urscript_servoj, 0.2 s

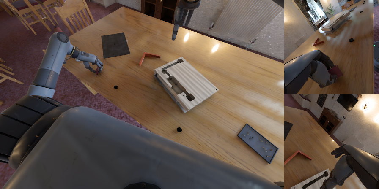R joints 98 40 -68 80 -110 83 -119, 605 43 277, 0 0 -100, 100 0 0, 96, tips 17 -13 122, 29 106 123, 6 107 125, -18 107 121. L joints -8 51 24 101 89 -93 -56, 419 473 25, -6 -7 -100, -57 82 -2, 19, tips 17 -30 123, 25 -66 124, 6 -67 124, -13 -41 63. Torso joints 554. Base. Head 21 62. Camera 110 23 529, 44 17 -88, 36 -93 0
servoj([1.7148, 0.7014, -1.1880, 1.4002, -1.9224, 1.4528, -2.0720]) # right
rq_move(0) # right
set_thumb([0.017, -0.013, 0.122]) # right
set_index([0.029, 0.106, 0.123]) # right
set_middle([0.006, 0.107, 0.125]) # right
set_ring([-0.018, 0.107, 0.121]) # right
servoj([-0.1421, 0.8837, 0.4269, 1.7574, 1.5503, -1.6197, -0.9714]) # left
rq_move(204) # left
set_thumb([0.017, -0.030, 0.123]) # left
set_index([0.025, -0.066, 0.124]) # left
set_middle([0.006, -0.067, 0.124]) # left
set_ring([-0.013, -0.041, 0.063]) # left
set_torso([0.554])
set_base([0.000, 0.000, 0.0000])
set_head([0.3657, 1.0858])

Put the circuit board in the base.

servoj([1.7151, 0.7019, -1.1878, 1.4014, -1.9223, 1.4533, -2.0713]) # right
servoj([-0.1666, 0.8659, 0.4527, 1.7865, 1.5507, -1.6026, -0.9893]) # left
rq_move(232) # left
set_thumb([0.018, -0.038, 0.121]) # left
set_index([0.025, -0.062, 0.123]) # left
set_middle([0.006, -0.062, 0.123]) # left
set_ring([-0.013, -0.041, 0.060]) # left
set_base([0.000, 0.000, 0.0001])
